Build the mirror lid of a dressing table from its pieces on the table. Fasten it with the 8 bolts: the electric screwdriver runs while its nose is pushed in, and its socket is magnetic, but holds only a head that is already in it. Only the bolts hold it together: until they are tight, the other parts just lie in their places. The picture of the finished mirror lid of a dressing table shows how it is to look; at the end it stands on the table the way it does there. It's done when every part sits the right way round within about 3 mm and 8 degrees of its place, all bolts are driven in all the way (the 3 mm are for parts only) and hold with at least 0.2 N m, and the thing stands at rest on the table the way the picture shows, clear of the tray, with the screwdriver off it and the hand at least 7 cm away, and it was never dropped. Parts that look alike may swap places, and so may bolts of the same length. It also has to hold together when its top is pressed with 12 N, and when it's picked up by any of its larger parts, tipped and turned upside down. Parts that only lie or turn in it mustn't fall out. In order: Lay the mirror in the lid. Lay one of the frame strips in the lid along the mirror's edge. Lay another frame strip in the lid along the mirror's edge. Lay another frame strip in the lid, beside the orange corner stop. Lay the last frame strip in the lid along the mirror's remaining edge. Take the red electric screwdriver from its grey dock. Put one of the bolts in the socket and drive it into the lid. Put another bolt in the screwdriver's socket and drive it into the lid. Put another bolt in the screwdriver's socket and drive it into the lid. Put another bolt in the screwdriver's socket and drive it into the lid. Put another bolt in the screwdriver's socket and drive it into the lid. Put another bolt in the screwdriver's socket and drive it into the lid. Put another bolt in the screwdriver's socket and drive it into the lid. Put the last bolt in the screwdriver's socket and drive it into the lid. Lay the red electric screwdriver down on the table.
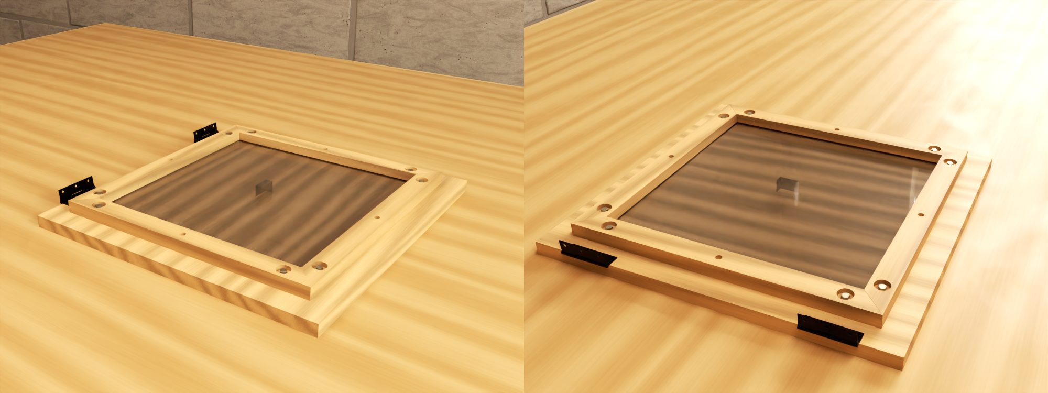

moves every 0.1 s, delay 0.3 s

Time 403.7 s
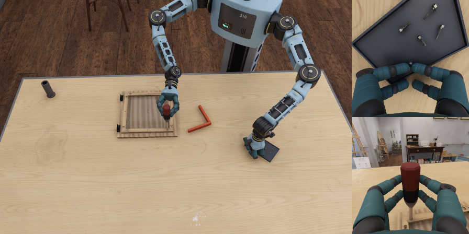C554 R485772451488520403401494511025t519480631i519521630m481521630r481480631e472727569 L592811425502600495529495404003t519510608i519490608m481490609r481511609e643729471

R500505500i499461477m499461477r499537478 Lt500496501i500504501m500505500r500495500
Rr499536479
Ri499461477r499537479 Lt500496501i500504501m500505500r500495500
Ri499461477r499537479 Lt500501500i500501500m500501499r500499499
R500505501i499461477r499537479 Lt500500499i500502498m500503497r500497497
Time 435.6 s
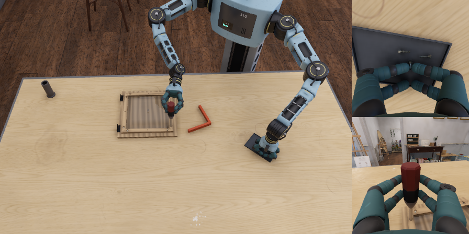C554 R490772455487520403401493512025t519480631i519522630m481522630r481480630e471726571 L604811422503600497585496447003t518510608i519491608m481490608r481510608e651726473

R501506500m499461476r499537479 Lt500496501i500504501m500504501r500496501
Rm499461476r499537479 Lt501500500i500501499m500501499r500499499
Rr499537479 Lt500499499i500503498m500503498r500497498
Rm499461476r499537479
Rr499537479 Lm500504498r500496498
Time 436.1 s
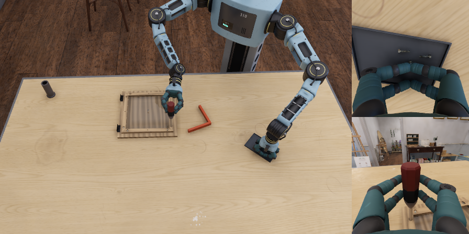C554 R490772456487520403401493512025t519480631i519522630m481521630r481480630e471726571 L604811422503600497585496447000t518506608i519494609m481493609r481507609e651727473

Rr499537479 L499501501
R501505501r499537479 L499500501
Rr499537479 L499499501
Rr499537479 L500497501t500499500
Rr499537479 L500495500
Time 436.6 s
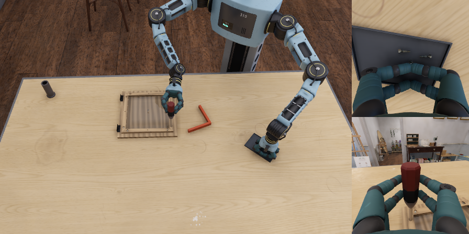C554 R490772455487520403401493512025t519480631i519522630m481521630r481480630e471726571 L604811422503600497585496447000t518506607i519495607m481494608r481506608e651727473

Rr499537479 L500492500t500498499i500502499
Rr499537479 L500490500i500503498m500505497r500495497
Rr499537479 L500489501t500498499
Rr499537479 L500490501t500497498i500504497m500506496r500494496
Rr499537479 L500492501
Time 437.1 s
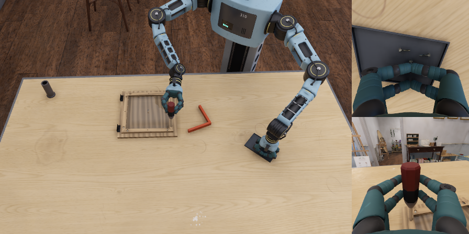C554 R490772455487520403401493512025t519480631i519522630m481522630r481480630e471726571 L604810422503600497585496447000t518505608i519496608m481494608r481506608e652726473

Rr499537479 Lt500496497i500505497m500507495r500493495
R500506501r499537479 Li500506496r500492495
Rr499537479 Lm500508494r500492494
Rr499537479
Ri499461476r499537479
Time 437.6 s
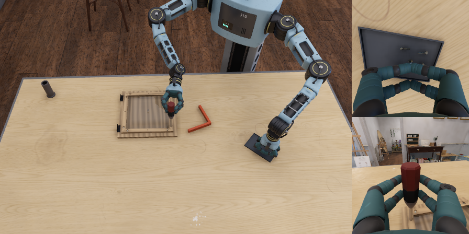C554 R490772455487520403401493512025t519480631i519522630m481522630r481480630e471726571 L604806422503600497585496447000t518505608i519496607m481494608r481506608e653725473

Ri499461476r499537479
Rr499537479
Ri499461477m499461477
Ri499461477m499461477r499537479
Ri499461477m499461477
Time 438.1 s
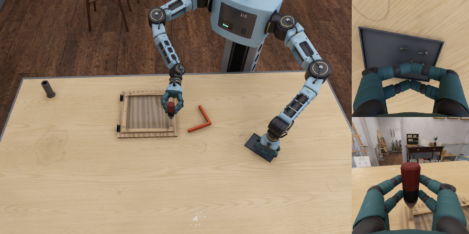C554 R490772455487520403401493512025t519480631i519521630m481521630r481480630e471726571 L604806422503600497585496447000t518505608i519496607m481494608r481505608e653725473

Ri499461477m499461477
Ri499461477m499461477
Ri499461477m499461477
Ri499461477m499461477 Li500505497
Ri499461477m499461477 Lt500495497
R501505501i499461477m499461477 L500498501
R501503501i499461477m499461477 L499496501500499500500
R501500502i499461477m499461477 L498492502t500496496
R501495502i499461477m499461477 L495488503500497500500i500506496
R500489502501500499500i499461477m499461477 L492485506500494500500
R500484503500501497500i499461477m499461477 L488483509500491500500
R500479505500502494500i499461477m499461477r499537479 L485483511500488500500
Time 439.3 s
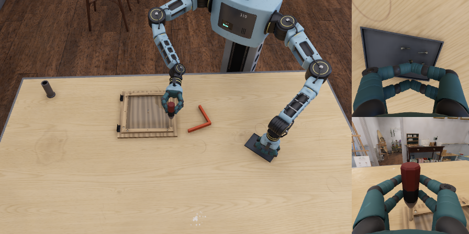C554 R490772455487521403401493511025t519480631i519521630m481521630r481480630e471725571 L604805422503600497585496448000t519505608i519496608m481494608r481505608e654724473

R499479509499503491500i499461477m499461477r499537479 L481484515500485500500
R498482511499505488500i499461477m499461477r499537479 L478488518500483500500e493495496
R497488513500506485500i499461477m499461477r499537479 L475492520500481500500
R498493514500507482500i499461477m499461477r499537479 L474494520501480500500
R498496515500508480500i499461477m499461477r499537479 L474494520501479500500
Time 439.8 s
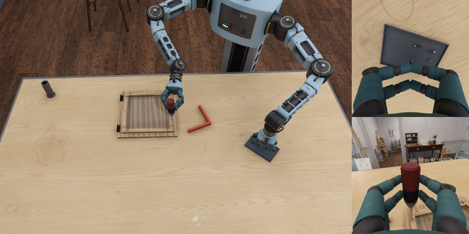C554 R490766457487522403401499513025t518480631i519521630m481521630r481480630e469721573 L598798425504600498592496460000t519505608i519496608m481494608r481505608e654722473

R498499516499508479500i499461477m499461477r499537479 L474494520500479500500i500505497
R498501516499508479500i499461477m499461477r499537479 L475495520500480500500
R498503516500508479500i499461477m499461477r499537479 L475496521500480500500
R498503516500508479500i499461477m499461477 L475495521500480500500
R498504516500508480500i499461477m499461477 L474495522500479501500
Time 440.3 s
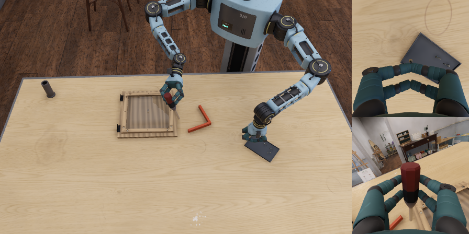C554 R490763462483526405406525524025t518480631i519521630m481521630r481480630e467721578 L585796432505600499599495490000t519505608i519496608m481494608r481505608e651721471

R498506516499508480500i499461477m499461477 L474495522500479501500
R498508516500508479500r499537479 L474495522500479500500e483499495
R498508516500508479500r499537479 L473494521500480500500
R498509516500508479500r499537479 L473494520500480500500
R498510516499508479500r499537479 L474495520500479501500
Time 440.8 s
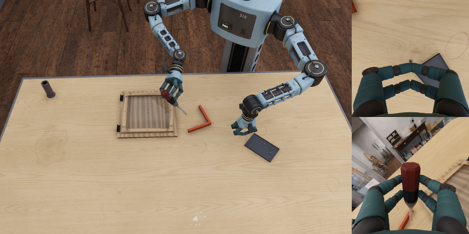C554 R491765469481532407423553535025t518480631i519521630m481521630r481480630e465724583 L574794440504600501598496521000t519505608i519496608m481494608r481505608e646722470

R498513516500508479500r499537479 L474495519500479501500
R498514516500508479500i499461476r499537479 L474495519500479500500
R498516515500508479500i499461476m499461476r499537479 L474494519500480500500t500495495
R497517515500508479500i499461477m499461477r499537480 L474494520500480500500
R497518515500508479500i499461477m499461477r499537479 L474493520500480501500
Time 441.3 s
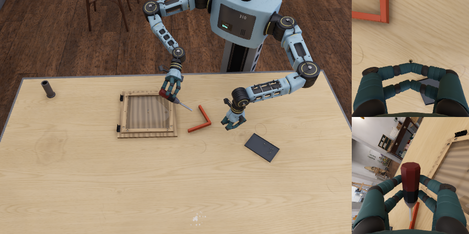C554 R491769475481539410448574543025t518480631i519521630m481522630r481480630e464727589 L561792447504600502586496551000t519505608i519496608m481494608r481505608e638722468

R497519516500508480500i499461477m499461477r499537479 L474493520500479501500
R499520516500508480500i499461477m499461477r499537479 L475493520500480501500
R501520514500508480500i499461477m499461477r499537479 L475495519500481500500e475499501
R504517512500507482500i499461477m499461477r499537479 L475496518500483500500t500496497i500506496r500492495
R507515508500506485500i499461477m499461477r499537479 L474496517500485500500t500498499i500503498m500505497r500495497
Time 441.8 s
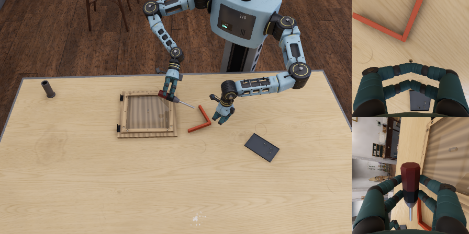C554 R490776481483545412480586547025t518480631i519521630m481521630r481480630e464731595 L550789454503600503566496575000t519505608i519496608m481494608r481505608e629723467

R510512505500504488500i499461477m499461477r499537479 L475497516500488501500i500502499m500504498r500496498
R512509502500503491500i499461477m499461477r499537479 L479497513500491501500
R513505500500502494500i499461477m499461477r499537479 L484498510500495501500
R512502498i499461477m499461477r499537479 L489499507500497501500
R509500498i499461477m499461477r499537479 L493499505
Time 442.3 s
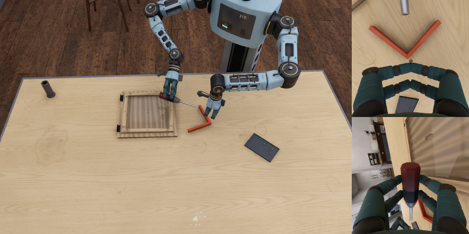C554 R492783485486549414508587548025t519480631i519521630m481521630r481480630e465735598 L539787460503600504545495589000t519505608i519496608m481494609r481506609e618723468

R505499499500500499500i499461477m499461477r499537479
Ri499461477m499461477r499537479
Ri499461477m499461477r499537479
Ri499461477m499461477r499537479
R501499501i499461477m499461477r499537479
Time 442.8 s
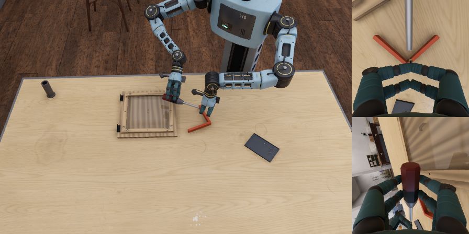C554 R496785484487550414513587548025t519480631i519521630m481521630r481480630e466737596 L533787463502600504540495592000t519505608i519496608m481494609r481506609e613724469

Ri499461477m499461477r499537479
Ri499461477m499461477r499537479
Ri499461477m499461477r499537479
Ri499461477m499461477r499537479
Ri499461477m499461477r499537479
Ri499461477m499461477r499537479
Ri499461477m499461477r499537479
Ri499461477m499461477r499537479
Ri499461477m499461477r499537479
Ri499461477m499461477r499537479
Ri499461477m499461477r499537479
Ri499461477m499461477r499537479
Ri499461477m499461477r499537479
Ri499461477m499461477r499537479
Ri499461477m499461477r499537479
Ri499461477m499461477r499537479
R503498501i499461477m499461477r499537479
R505498501i499461477m499461477r499537479
R507498501i499461477m499461477r499537479
R507498500i499461477m499461477r499537479
R507498499i499461477m499461477r499537479
R506498498i499461477m499461477r499537479
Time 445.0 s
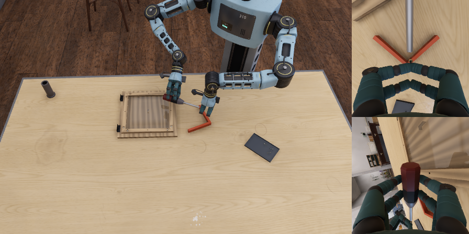C554 R497784484488550414514587548025t519480631i519521630m481521630r481480630e466737596 L533787463502600504540495592000t519505608i519496608m481494609r481506609e613724469

R506499498i499461477m499461477r499537479
R506499499i499461477m499461477r499537479
R506499499499500500500i499461477m499461477r499537479
R506498500i499461477m499461477r499537479
R507498499i499461477m499461477r499537479 Li500503498m500505497
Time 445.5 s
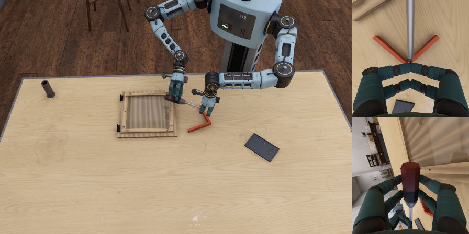C554 R499784484488550414514587548025t519480631i519521630m481521630r481480630e467738595 L533787463502600504540495592000t519505608i519496608m481494609r481506609e613724469

R507498499i499461477m499461477r499537479 Li500504497m500506496r500495496
R507498498i499461477m499461477r499537479 Lt500497498i500505497r500494496
R508498498i499461477m499461477r499537479 Li500505496m500507495r500493495
R507498498i499461477m499461477r499537479 Lt500496497i500506496
Ri499461477m499461477r499537479 Li500507495m500508495r500492495
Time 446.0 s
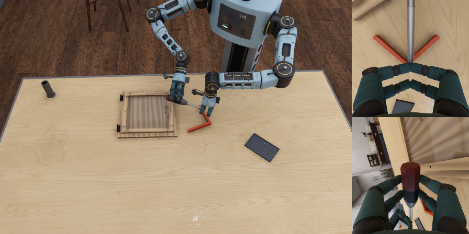C554 R501784483487549414513587548025t519480631i519521630m481522630r481480630e467739593 L534787463502600504540495592000t519505609i519496608m481494609r481506609e613724469

Ri499461477m499461477r499537479 Lt500495496m500508494r500492494
Ri499461477m499461477r499537479 Li500508494m500509493
R502498500i499461477m499461477r499537479
R500499501i499461477m499461477r499537479 Lr500491493
R499499502i499461477m499461477r499537479 Lt500496497i500507494m500508494r500492494
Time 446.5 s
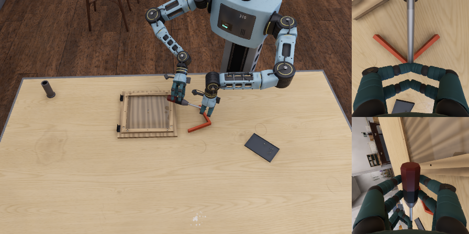C554 R502784482487549414513587548025t519480631i519521630m481522630r481480630e468739592 L534787463502600504540495592000t519505609i519496609m481494609r481505609e613724469

R498498503i499461477m499461477r499537479
Ri499461477m499461477r499537479
Ri499461477m499461477r499537479 Lt500495497
Ri499461477m499461477r499537479 Li500508493m500509493r500491493
Ri499461477m499461477r499537479
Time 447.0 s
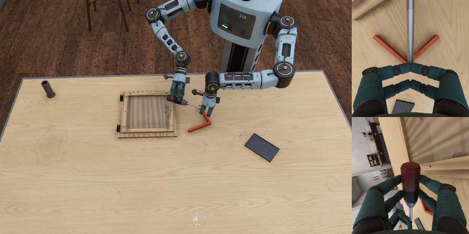C554 R501784483487549414513587548025t519480631i519521630m481521630r481480630e467739593 L534787463502600504540495592000t519505609i519496609m481495609r481505609e613724469

Ri499461477m499461477r499537479
Rt501525489i499461477m499461477r499537479
Ri499461477m499461477r499537479
Ri499461477m499461477r499537479
Ri499461477m499461477r499537479
Ri499461477m499461477r499537479
Ri499461477m499461477r499537479
Ri499461477m499461477r499537479
Ri499461477m499461477r499537479
Ri499461477m499461477r499537479
Ri499461477m499461477r499537479
Ri499461477m499461477r499537479
Ri499461477m499461477r499537479
Ri499461477m499461477r499537479
Ri499461477m499461477r499537479 Li500509492
Ri499461477m499461477r499537479
Ri499461477m499461477r499537479
Ri499461477m499461477r499537479
Ri499461477m499461477r499537479
Ri499461477m499461477r499537479
Ri499461477m499461477r499537479
Ri499461477m499461477r499537479
Ri499461477m499461477r499537479
Ri499461477m499461477r499537479
Ri499461477m499461477r499537479
Ri499461477m499461477r499537479
Ri499461477m499461477r499537479
Ri499461477m499461477r499537479 Lt500496497
Ri499461477m499461477r499537479
Ri499461477m499461477r499537479
Ri499461477m499461477r499537479
Ri499461477m499461477r499537479
Rt499525490i499461477m499461477r499537479 Lt500497498i500506495m500506496r500494496
Ri499461477m499461477r499537479 Lt500499500i500501499m500501499r500499499
Rt500525489i499461477m499461477r499537479 Lt500502500i500498500m500498500r500502500
Ri499461477m499461477r499537479 Lt500504500i500496500m500496500r500504500
Ri499461477m499461477r499537479 Lt500507500i500492500m500494499r500506499
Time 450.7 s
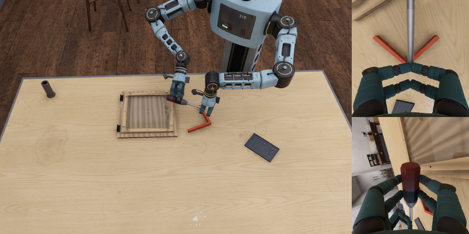C554 R501784483487549414513587548025t519480631i519521630m481521630r481480631e467739593 L533787463502600504540495592000t519505609i519496609m481494609r481505609e613724469

Ri499461477m499461477r499537479 Lt500507500i500491500
Ri499461477m499461477r499537479 Lt500504500i500494500m500496500r500504500
Ri499461477m499461477r499537479 Li500498500
R498499502i499461477m499461477r499537479 L502498500
R491499505i499461477m499461477r499537479 L507495498
